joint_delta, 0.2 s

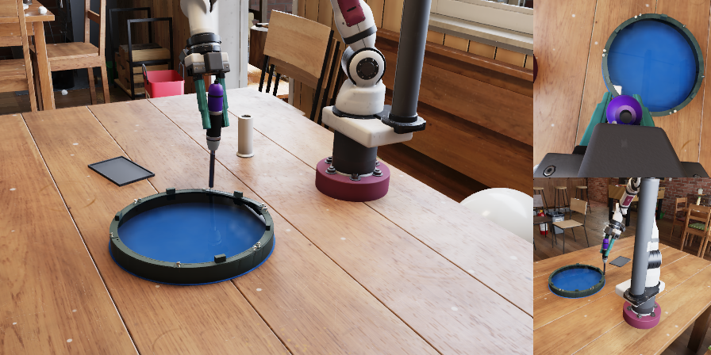R joints 25 17 113 7 72 -153, 326 -43 189, 3 42 -91, 100 4 5, 30. Camera 787 1018 585, -44 -80 -41, -88 47 3

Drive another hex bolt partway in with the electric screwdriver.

R489527468479521525470
